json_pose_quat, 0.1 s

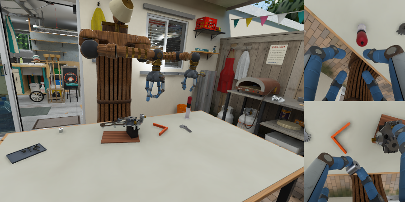R 578 192 280, 0 0 -100, -68 -74 0, 20, tips 0 -19 178, 115 0 177, 0 20 178, -116 0 177. L 386 612 294, -14 0 -99, 99 8 -14, 61, tips 0 40 179, 41 0 179, 0 -40 179, -41 0 179. Base. Camera 1549 -221 540, -89 36 -27, 36 93 7
{"right": {"position": [0.578, 0.192, 0.280], "rotation": [0.002, -0.932, 0.363, 0.001], "gripper": 0.020, "thumb": [0.000, -0.019, 0.178], "index": [0.115, 0.000, 0.177], "middle": [0.000, 0.020, 0.178], "ring": [-0.116, 0.000, 0.177]}, "left": {"position": [0.386, 0.612, 0.294], "rotation": [0.050, -0.678, -0.732, 0.049], "gripper": 0.061, "thumb": [0.000, 0.040, 0.179], "index": [0.041, 0.000, 0.179], "middle": [0.000, -0.040, 0.179], "ring": [-0.041, 0.000, 0.179]}, "base": [0.000, 0.000, 0.000]}

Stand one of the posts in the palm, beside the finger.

{"right": {"position": [0.579, 0.190, 0.294], "gripper": 0.005, "thumb": [0.000, -0.012, 0.174], "index": [0.116, 0.000, 0.177], "middle": [0.000, 0.010, 0.173]}, "left": {"index": [0.041, 0.000, 0.178], "middle": [-0.001, -0.040, 0.178]}}
